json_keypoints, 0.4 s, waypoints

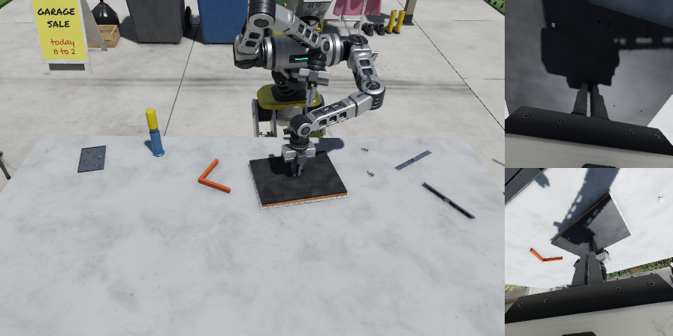R 265 -8 222, 50 -22 -84, 41 91 0, 4. L 435 -82 37, 1 0 -100, -6 100 0, 8. Base. Camera 1444 -389 978, -74 11 -66, 14 99 0
{"right": {"points": [205.3, 18.5, 322.5, 260.1, -19.1, 221.9, 269.7, 2.5, 221.9]}, "left": {"points": [434.4, -82.1, 157.1, 434.2, -68.1, 37.1, 435.8, -95.6, 37.0]}, "base": [0.0, 0.0, 0.000]}

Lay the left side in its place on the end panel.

{"right": {"points": [205.5, 18.6, 322.6, 259.5, -20.5, 221.9, 270.4, 4.0, 221.9]}, "left": {"points": [434.4, -82.4, 163.4, 434.6, -72.4, 43.4, 435.7, -92.4, 43.4]}, "base": [-0.1, 0.0, 0.000]}
